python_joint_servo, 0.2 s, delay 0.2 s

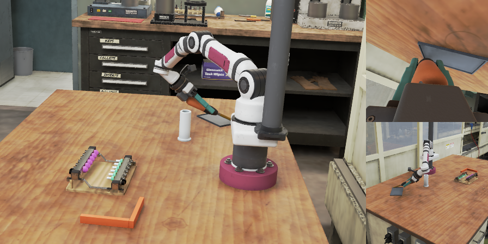R joints 56 72 53 -74 99 -102, 121 -480 58, -74 -12 -66, 41 -86 -30, 32. Camera 150 1472 652, 3 -95 -31, -100 -5 5
arm.servo_j([0.983, 1.253, 0.930, -1.294, 1.729, -1.789])
arm.gripper.move(0.032)

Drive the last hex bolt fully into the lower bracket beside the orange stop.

arm.servo_j([0.997, 1.214, 0.882, -1.243, 1.731, -1.808])
arm.gripper.move(0.000)
